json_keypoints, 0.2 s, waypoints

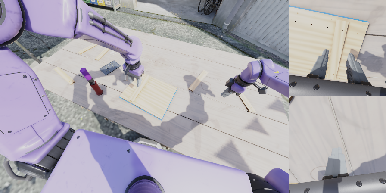R 528 -393 817, 0 0 -100, -95 31 0, 0. L 448 147 886, 0 -1 -100, 30 95 -1, 41. Base. Camera 115 15 1326, 49 11 -86, 22 -97 0
{"right": {"points": [527.5, -392.9, 937.3, 537.5, -396.4, 817.3, 518.5, -390.1, 817.2]}, "left": {"points": [448.1, 148.4, 1005.8, 456.8, 176.4, 885.5, 438.7, 118.1, 886.1]}, "base": [0.0, 0.0, 0.000]}

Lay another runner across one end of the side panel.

{"right": {"points": [528.3, -395.9, 939.1, 538.3, -399.6, 819.1, 519.3, -392.9, 819.0]}, "left": {"points": [448.1, 148.4, 1005.8, 456.9, 176.3, 885.5, 438.7, 118.1, 886.1]}}
